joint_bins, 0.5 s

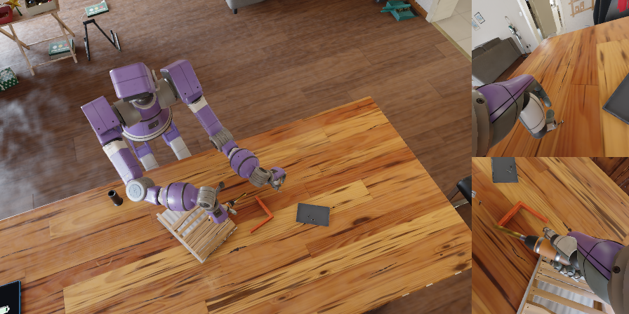R joints 89 6 -58 66 55 -94 47, 536 35 870, -56 8 -83, 83 9 -55, 0, tips 66 96 78, 21 32 75, 5 28 62, -11 27 53. L joints 64 7 -2 67 -33 -105 106, 571 358 807, 19 8 -98, 41 -91 0, 1, tips 17 -35 106, 19 -59 108, 6 -44 74, -10 -40 66. Torso joints 420. Base. Camera 1216 -192 2397, -48 25 -84, 55 83 -7

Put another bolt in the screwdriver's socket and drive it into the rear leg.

128 129 128 129 128 128 128 0 128 128 128 128 128 128 128 128 128 128 128 128 128 128 128 129 128 127 128 3 128 128 128 128 128 128 128 128 128 128 128 128 128 125 103 133
